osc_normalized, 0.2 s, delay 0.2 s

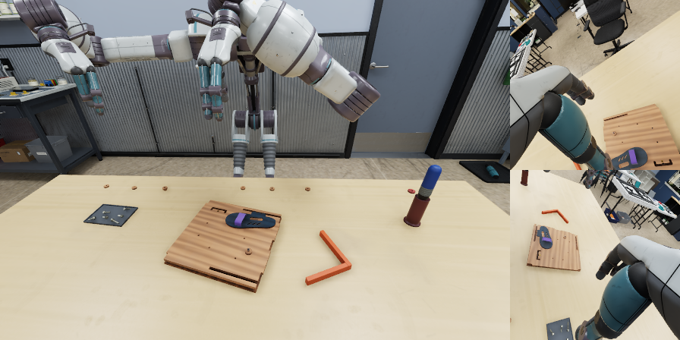R 621 -389 386, 0 -1 -100, 68 73 0, 60, tips 22 1 153, 22 107 154, 8 54 93. L 680 -11 403, 0 0 -100, -100 0 0, 119, tips 21 14 152, 30 -130 154, 6 -130 154. Base. Camera 1233 127 550, -85 -9 -52, -8 100 -3

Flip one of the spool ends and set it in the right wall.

[-0.092, 0.054, -0.247, 0.009, 0.000, 0.041, 0.40, 0.003, 0.040, -0.054, 0.009, -0.041, -0.046, 0.000, 0.000, 0.000, 0.000, 0.000, 0.000, 0.000, 0.000, 0.000, -1.00, 0.000, 0.000, 0.000, 0.000, 0.000, 0.000, 0.000, 0.000, 0.000, 0.000, 0.000, 0.000]
